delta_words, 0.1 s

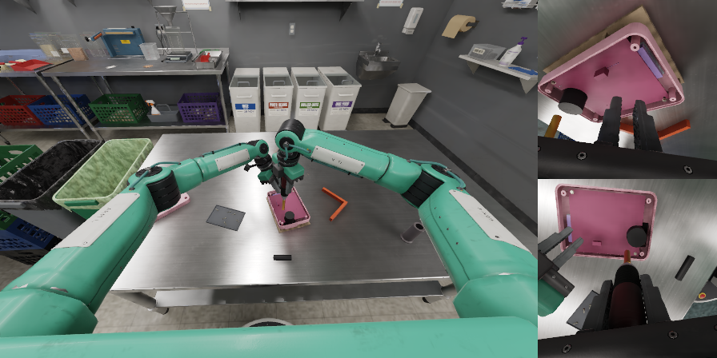R 57 484 432, 0 100 -1, 53 0 -85, 30. L 46 610 534, 44 87 -22, 44 0 90, 14. Base. Camera 707, 0 72 70, 100 0 0

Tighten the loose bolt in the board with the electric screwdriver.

R right 20 up 4 away 49 tipaway 0 close 20 L left 19 up 3 away 10 ccw 8 B500500500
